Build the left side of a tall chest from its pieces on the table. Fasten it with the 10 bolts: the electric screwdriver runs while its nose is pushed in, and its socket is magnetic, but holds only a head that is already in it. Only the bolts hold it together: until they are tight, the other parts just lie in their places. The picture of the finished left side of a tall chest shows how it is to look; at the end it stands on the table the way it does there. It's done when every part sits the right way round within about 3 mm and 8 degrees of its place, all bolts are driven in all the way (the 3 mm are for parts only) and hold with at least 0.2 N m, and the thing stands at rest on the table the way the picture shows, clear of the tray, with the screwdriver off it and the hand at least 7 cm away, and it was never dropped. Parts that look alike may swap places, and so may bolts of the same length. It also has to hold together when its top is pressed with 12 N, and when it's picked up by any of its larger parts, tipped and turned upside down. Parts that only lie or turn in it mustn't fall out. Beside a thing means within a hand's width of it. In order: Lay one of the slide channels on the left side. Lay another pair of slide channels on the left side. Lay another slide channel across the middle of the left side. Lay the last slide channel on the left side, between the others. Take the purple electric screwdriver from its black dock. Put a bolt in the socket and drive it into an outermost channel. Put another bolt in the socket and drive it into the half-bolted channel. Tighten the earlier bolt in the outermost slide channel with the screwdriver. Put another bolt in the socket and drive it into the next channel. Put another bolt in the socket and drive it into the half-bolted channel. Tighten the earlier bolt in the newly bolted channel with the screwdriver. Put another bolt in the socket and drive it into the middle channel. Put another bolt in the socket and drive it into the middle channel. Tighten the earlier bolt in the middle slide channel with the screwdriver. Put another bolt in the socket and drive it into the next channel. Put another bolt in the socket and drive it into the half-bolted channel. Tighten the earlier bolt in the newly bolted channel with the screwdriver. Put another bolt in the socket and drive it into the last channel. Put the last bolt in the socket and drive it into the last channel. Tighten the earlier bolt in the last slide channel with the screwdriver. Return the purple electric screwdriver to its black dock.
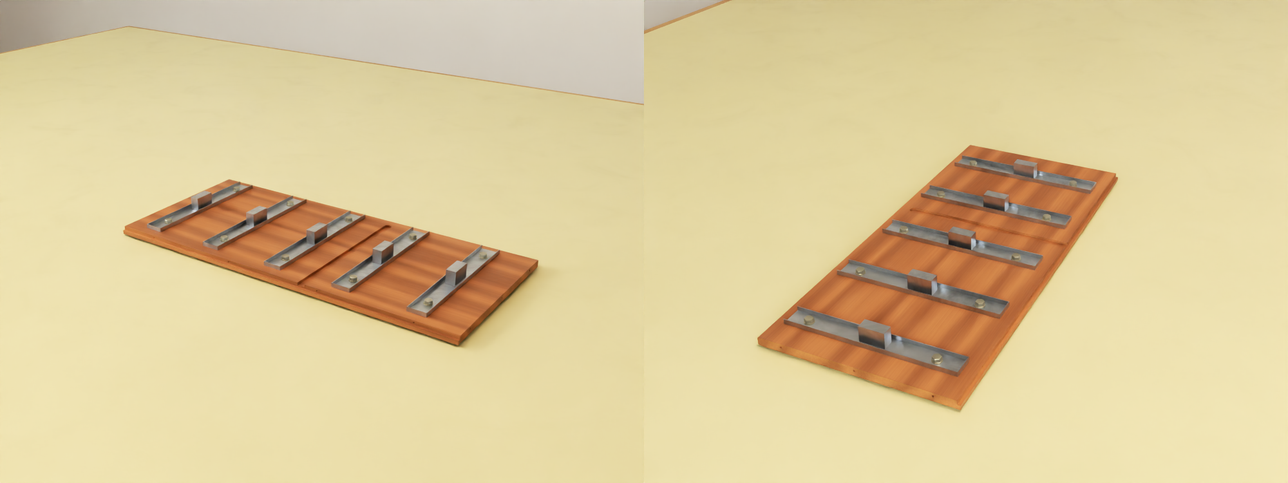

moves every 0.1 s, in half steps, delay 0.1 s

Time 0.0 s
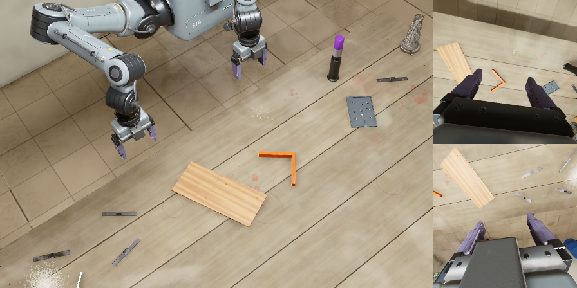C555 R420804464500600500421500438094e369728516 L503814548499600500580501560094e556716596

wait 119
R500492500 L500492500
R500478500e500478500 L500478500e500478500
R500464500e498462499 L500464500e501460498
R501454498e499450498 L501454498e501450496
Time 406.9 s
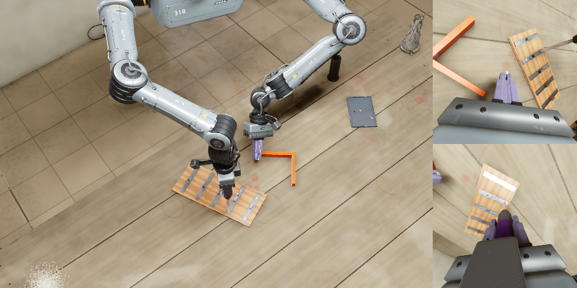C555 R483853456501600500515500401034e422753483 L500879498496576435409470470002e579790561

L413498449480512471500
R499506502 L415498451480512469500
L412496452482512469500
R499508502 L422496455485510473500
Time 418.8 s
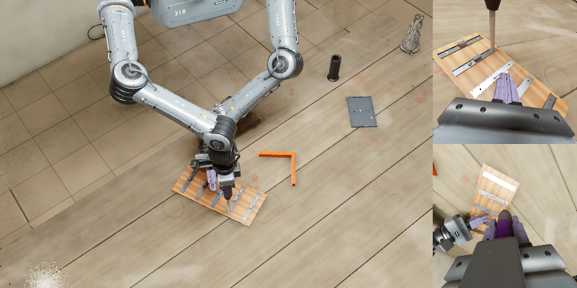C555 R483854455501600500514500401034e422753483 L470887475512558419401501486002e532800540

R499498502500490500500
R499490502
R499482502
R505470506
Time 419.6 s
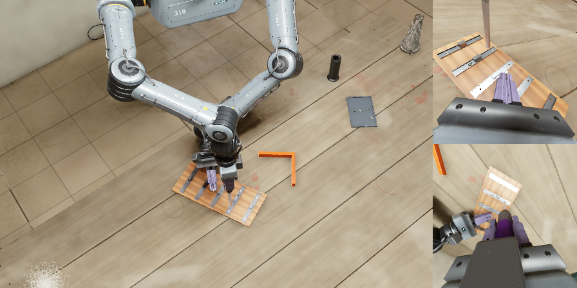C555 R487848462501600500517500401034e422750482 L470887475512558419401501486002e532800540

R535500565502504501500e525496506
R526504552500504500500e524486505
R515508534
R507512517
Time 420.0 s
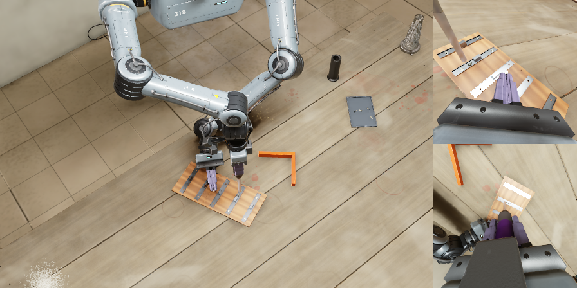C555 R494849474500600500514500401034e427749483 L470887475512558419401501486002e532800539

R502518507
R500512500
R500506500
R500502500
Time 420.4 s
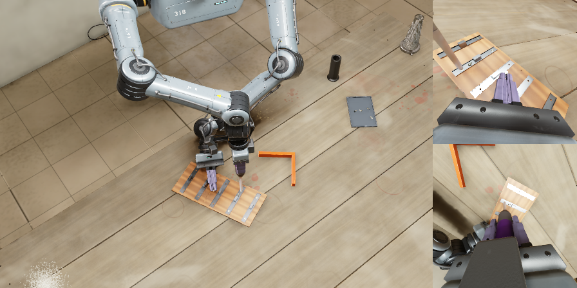C555 R494852475500600500514500401034e428751484 L470887475512558419401501486002e532800539

R500504500
R500504500
R500504500
R500504500
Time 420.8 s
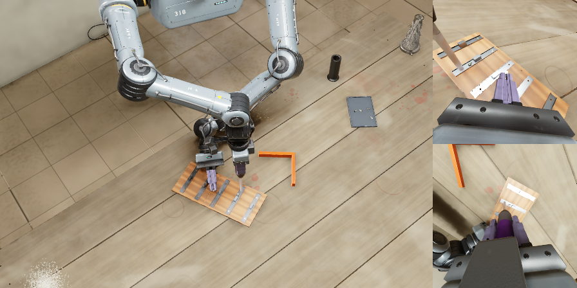C555 R494852475500600500514500401034e428752484 L470887475512558419401501486002e532800539

R500506500
R500504500
R500506500
R499508502
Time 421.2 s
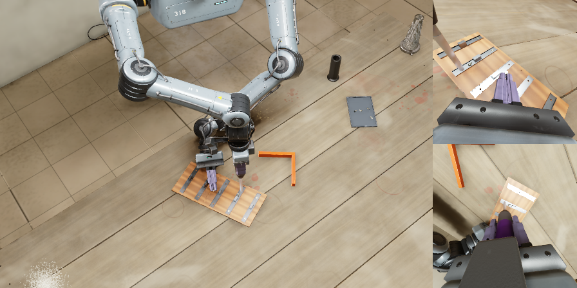C555 R494853475500600501514501401034e428752484 L470887475512558419401501486002e532800539

hold
hold
hold
R500506500
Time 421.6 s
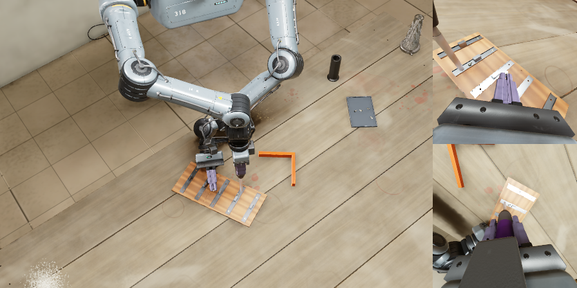C555 R494853475500600500514500401034e428752484 L470887475512558419401501486002e532800539

hold
hold
R498506501
hold
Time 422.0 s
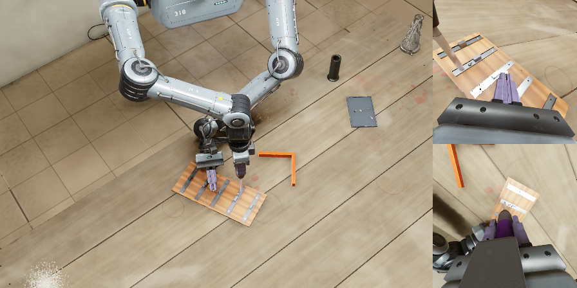C555 R494854475500600501514501401034e428753484 L470887475512558419401501486002e532800539

R500508500
hold
hold
hold
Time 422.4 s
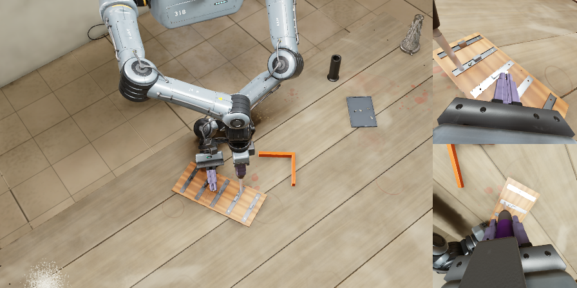C555 R494854475500600501514501401034e429753484 L470887475512558419401501486002e532800539

hold
hold
R498508501
hold
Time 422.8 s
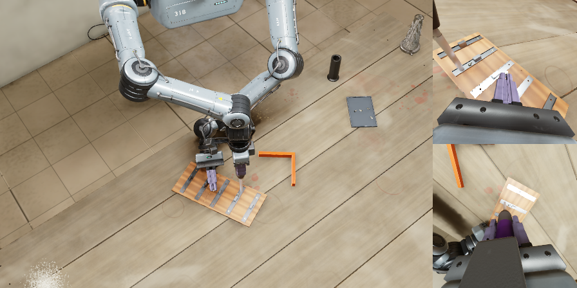C555 R494854475500600501514501401034e428753484 L470887475512558419401501486002e532800539

hold
R500506500
hold
hold
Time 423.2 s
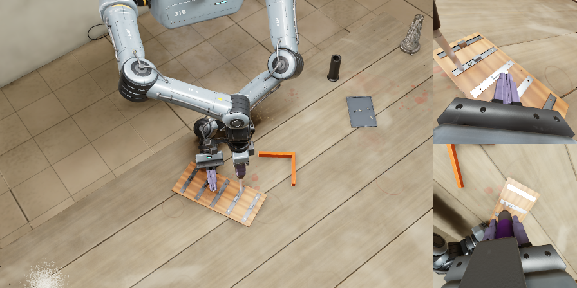C555 R494854475500600501514501401034e428753484 L470887475512558419401501486002e532800539

hold
hold
hold
hold
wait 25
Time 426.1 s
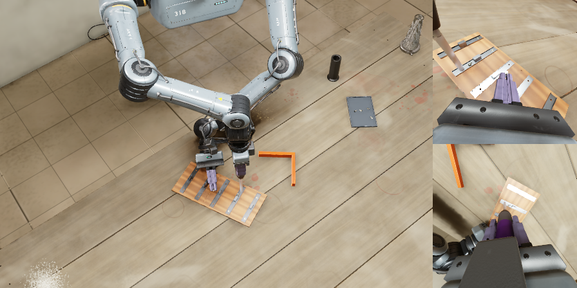C555 R494854475500600501514501401034e428753484 L470887475512558419401501486002e532800539

hold
hold
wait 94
R499504502
R498502501501494498500
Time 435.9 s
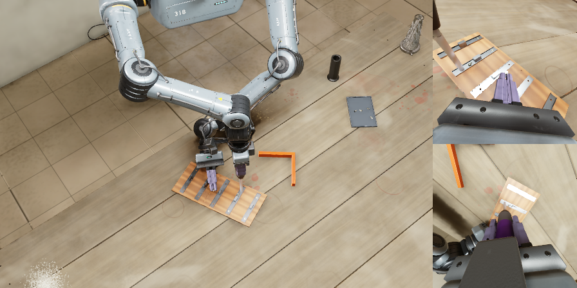C555 R494854475500600501514501401034e428753484 L470887475512558419401501486002e532800539

R498496499501492498500
R500486500
R500472500
R500452500
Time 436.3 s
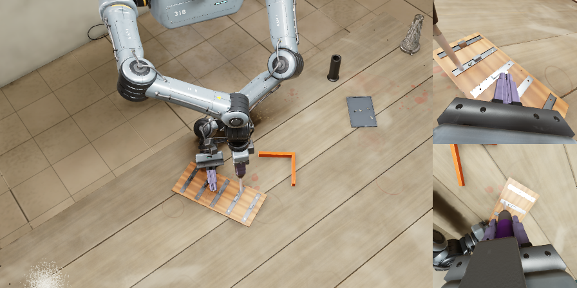C555 R494849475501600501518501402034e427751484 L470887475512558419401501486002e532800539

R500442500500502500500e495460496 L502500501
R500432500500504500500e499442498 L502488501e509492497
R500436500500506500500e500438500 L514476502502500501500
R500454500 L537472509506500500500e557488497
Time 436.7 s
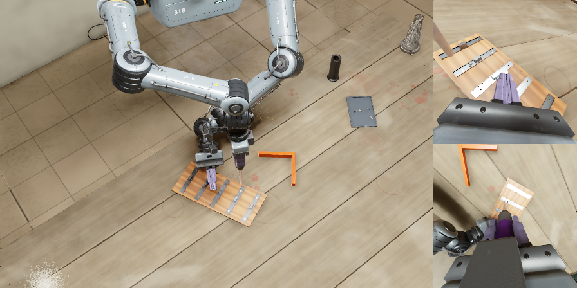C555 R494837475501600501515501401034e426740483 L472885476512559420401501486002e535798539

R502472499500502500500e503470503 L557472511510500501500
L578482518512500502500
R502494499 L580484518512500502500
L569490513512500502500
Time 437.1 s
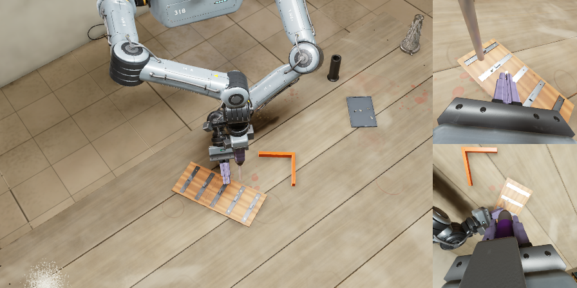C555 R494834475501600501514501401034e426736483 L487880479511566425401501486002e553794542

L545488503508500502500e553498526
L526490491504500501500
L512492489
L504494493
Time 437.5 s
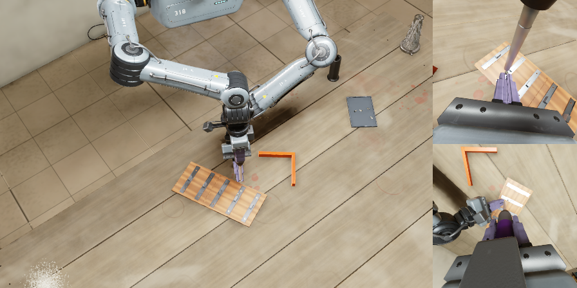C555 R494834475501600501514501401034e426736483 L494878478511569428401501486002e561793546

R500498500 L501498498
hold
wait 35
L500498500
L500494500
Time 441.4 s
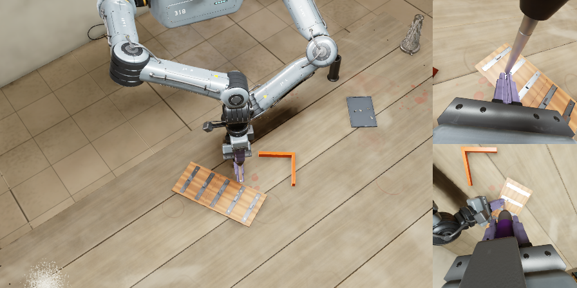C555 R494834475501600501514501401034e426736483 L494877478511569428401501486002e561793546

L500494500
L500494500
L500494500
L502494501
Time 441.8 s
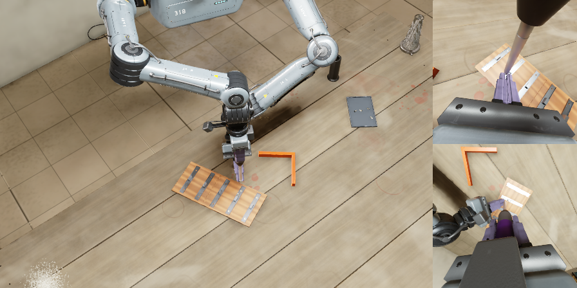C555 R494834475501600501514501401034e426736483 L494876478510569428401501486002e562793546

L502496501
L501496498
hold
L500496500500500500500
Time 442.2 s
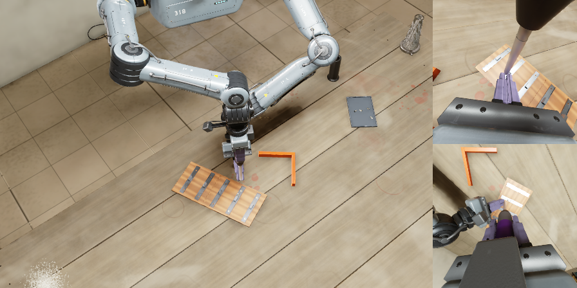C555 R494834475501600500514500401034e426736483 L494875478511569428401501486002e562793546

hold
hold
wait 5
L501500498
L501502498
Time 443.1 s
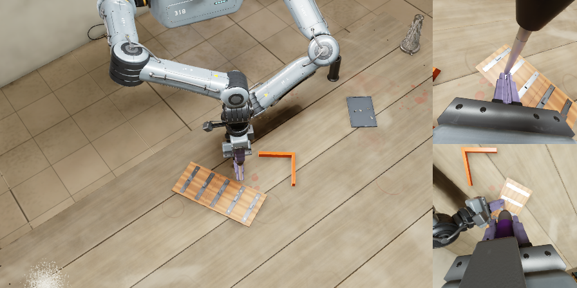C555 R494834475501600501514500401034e426736483 L494875478510569428401501486002e562793546

hold
R500498500500498500500 L501500498
R500498500500468500500 L501498498
R500498500500428500500 L500496500
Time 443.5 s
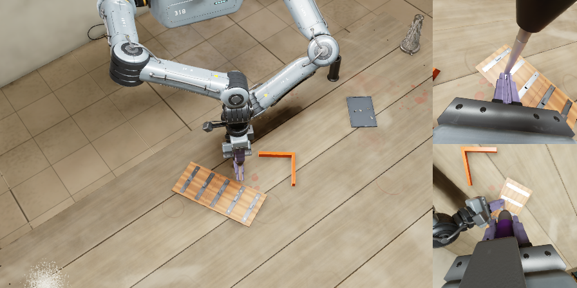C555 R494834475501600500524500403034e426736483 L494875478510569428401501486002e562793546

R500498500500410500500e512472508
R500500500500406500500
R500500500500406500500
R500498500500406500500
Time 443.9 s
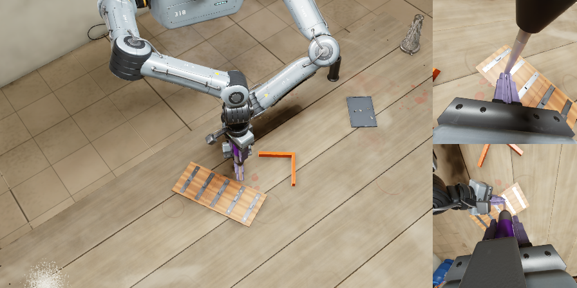C555 R494834475500600501577500436034e428730485 L494875478510569428401501487001e563793546

R500498500500406500500e516470509
R500498500498406499500
R500498500498406499500
R500500500500408500500 L500500500
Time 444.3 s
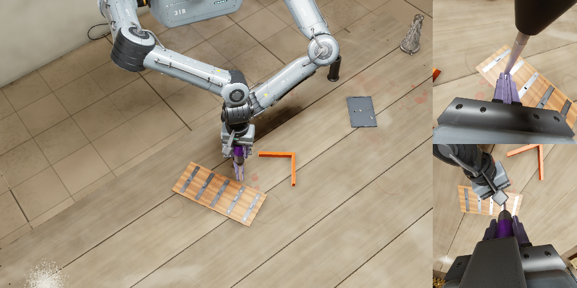C555 R495834476500600500600500503034e431724487 L494875478511569428401501486001e562792546

R500498500500438500500e514478510 L500498500
hold
R500498500
R500498500500500500500
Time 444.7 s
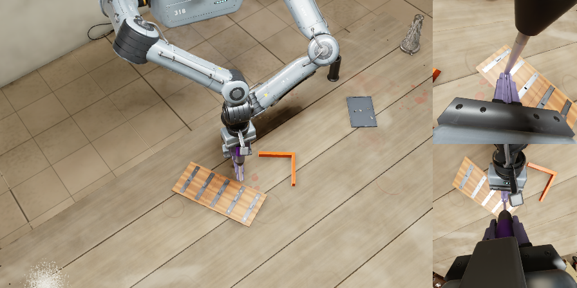C555 R495834476500600500592500539034e433721488 L494875478510569428401501486001e562792546

hold
hold
hold
hold
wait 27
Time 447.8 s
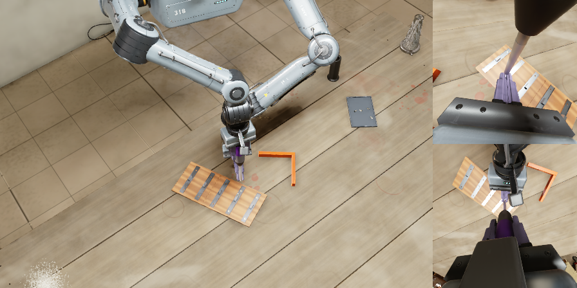C555 R495834476500600500592500539034e433721488 L494875478510569428401501486001e562792546

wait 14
L500500500500500500515
L500500500500500500509
hold
hold
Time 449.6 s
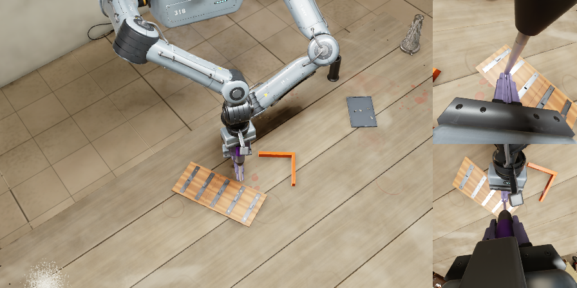C555 R495834476500600500592500539034e433721488 L494875478511569428401501486009e562792546

hold
hold
hold
L500500508
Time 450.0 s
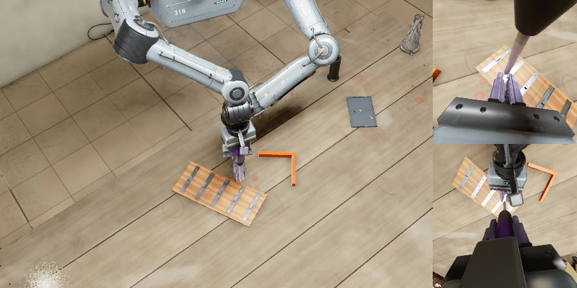C555 R495834476500600500592500539034e433721488 L494875478511569428401501486010e562792546

L498498520
L497496543501496504500
L497498564502488509500
R498500501500508500500 L504500585500474521500
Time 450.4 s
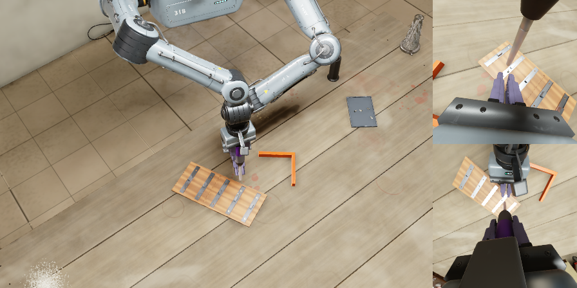C555 R495834476500600500592500538034e433721488 L494874490511570429402495480010e564792547

R495502503500520500500 L509502595500458534500
R490506505500540500500 L516504599500448540500
R483508507500560500500 L520504600500442542500
R481510509500576500500 L527502596499438544500
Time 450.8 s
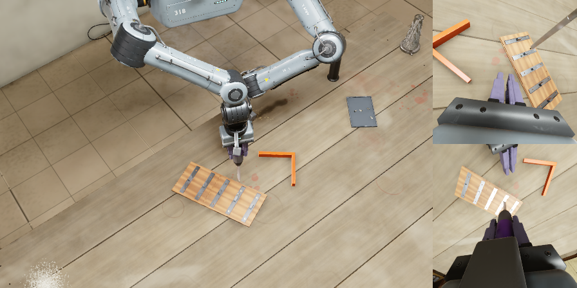C555 R492836477500600500600500502034e429725486 L498875512516575436424468443010e568793551

R479514513502588501500e472528487 L539504591497434545500
R478514512502592501500 L554504585497428545500
R476514511500592500500 L565502576495426543500
R478514512500592500500 L578502566494426540500
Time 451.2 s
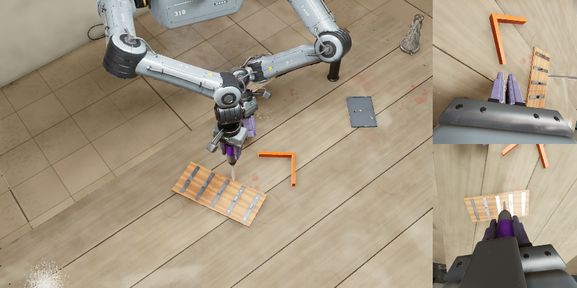C555 R487839479500600500582500443034e422732483 L509875529522579443472450418010e571789549

R478514512502592501500e474530490 L588504556492428539500e556468536
R480512511502584501500 L594504549491428537500e576460559
R483512509500570500500 L594502541490428534500
R485522508500554500500 L592502534490430533500e578484609
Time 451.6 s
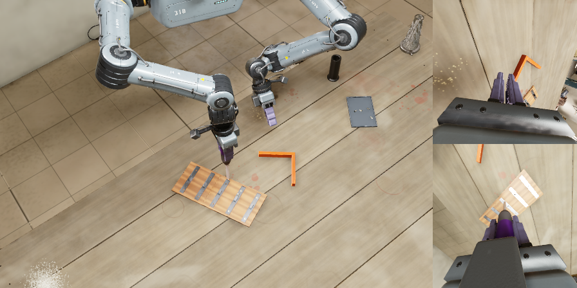C555 R482843482501600500528500404034e416738481 L531876541528584453541446427010e585782560

R490534505502538501500 L593504532491432531500
R495536503502520501500 L598504530489434528500
R498528501500508500500 L600502528488434526500
R500514500 L601500526487434523500
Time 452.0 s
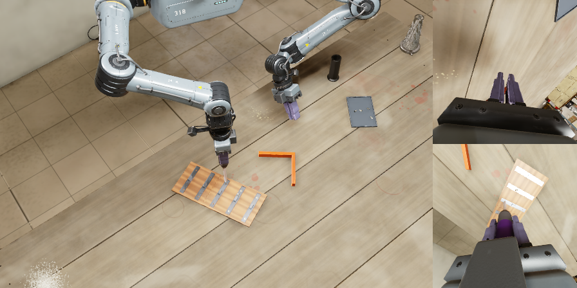C555 R480850483501600501514501401034e415744481 L553877547532587462581454464010e599779598

L599500524485432521500
L599502526483432520500
L598502528483432520500
L600502528483430520500
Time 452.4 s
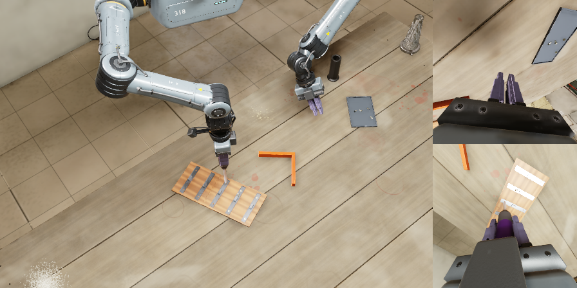C555 R480850483501600501514501401034e415745481 L572877552536588468593465509010e603768614

L601500526484430518500
L597500525483430516500
L597502525481430513500
L598502528480430511500
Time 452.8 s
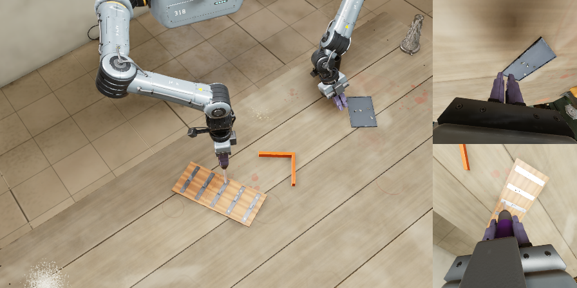C555 R481850483501600501514501401034e415745481 L595877557540589477577481560010e604760619

L598502528480430511500
L589504525481436509500
L578506519484444505500
L557520513486458504500
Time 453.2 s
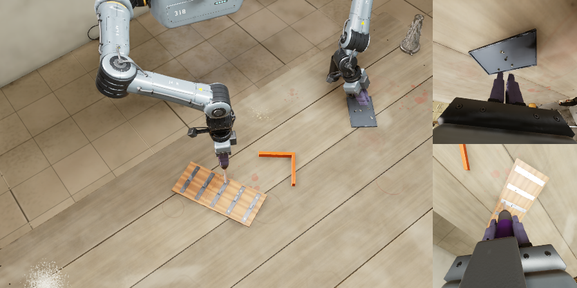C555 R481850483501600501514501401034e416745481 L617879563544589485536497593010e604757621

L535536509491474502500
L515540505496488501500e499524481
L506530502
L502514499
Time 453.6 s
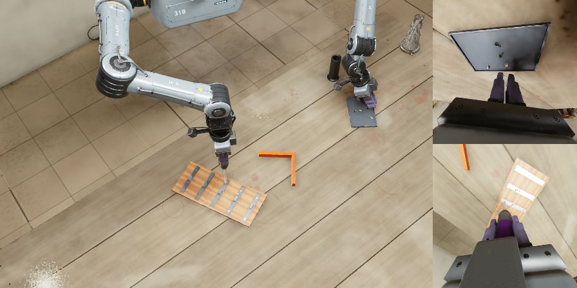C555 R480850483501600501514501401034e415745481 L620886563544589486528501596010e604761618

hold
hold
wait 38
R500500500 L500502500
R499502498 L500504500500498500500
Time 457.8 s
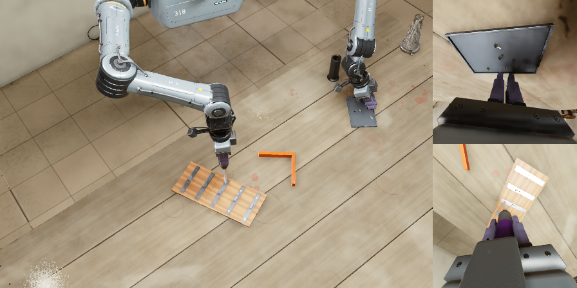C555 R481850483501600501514501401034e415745481 L620886564544589486528501596010e604761617

R499504498 L500506500
R500504500 L501510498
L501512498
R500500500 L500508500500498500500
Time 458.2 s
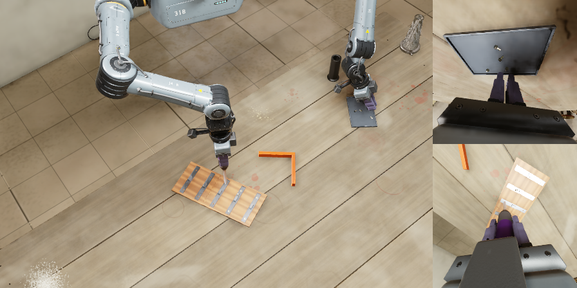C555 R480851483501600501514501401034e416746481 L620889564544589487528501596010e604763616

L500504500
hold
R501498498
hold
L501500498
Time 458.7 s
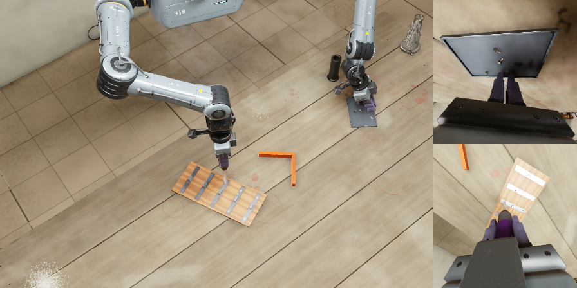C555 R480852482501600501514501401034e416746481 L620889564544589487527501596010e604764616

R500500500
R500502500
hold
R500498500
hold
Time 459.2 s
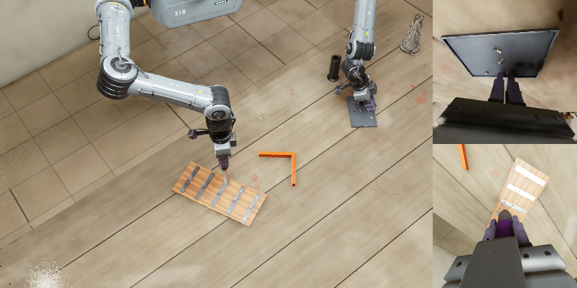C555 R480852482501600501514501401034e416746481 L620889564544589487527501596010e604764616

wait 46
L500502500
R501500498 L500504500500502500500
R501502498 L500504500500504500500
R501502502 L500504500
L500502500500502500500
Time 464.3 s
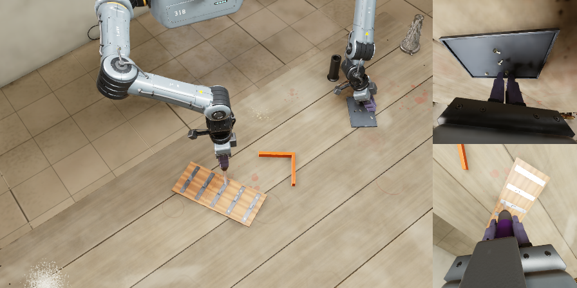C555 R480852482501600501514501401034e416746481 L620890564544589486528501596010e604764616

R499498502
hold
R498498499
R499498498
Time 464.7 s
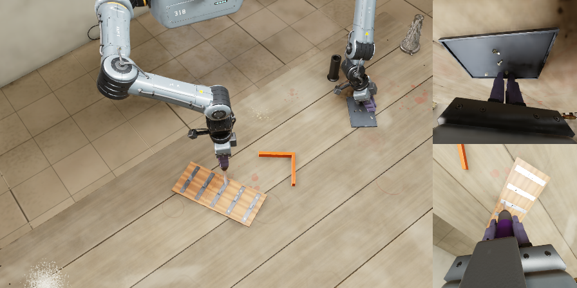C555 R480852483501600501514501401034e416746481 L620890564544589486529501596010e604764616

R501498498e504494501
R502500499 Le500502500
Re506498500
hold
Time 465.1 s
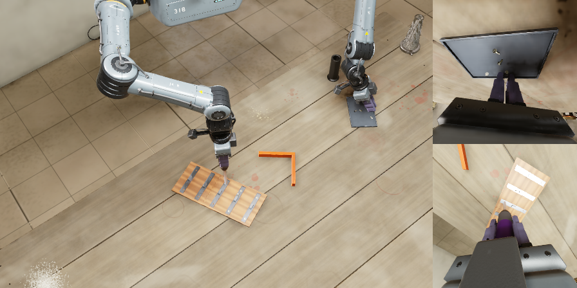C555 R481852482501600501514501401034e416746481 L620890564544589486529501596010e604764616

hold
hold
L500500500
hold
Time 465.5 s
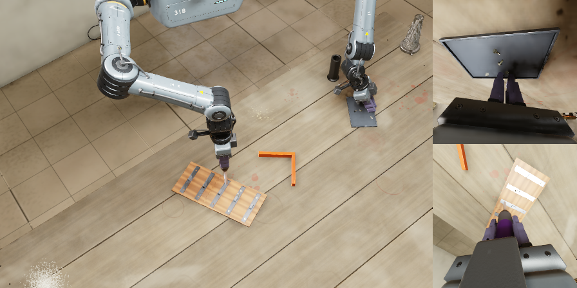C555 R481853482501600501514501401034e416746481 L620890563544589486529501596010e604764616

hold
R500500500
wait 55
R499502502
L500502500
hold
R497502503 L499502502
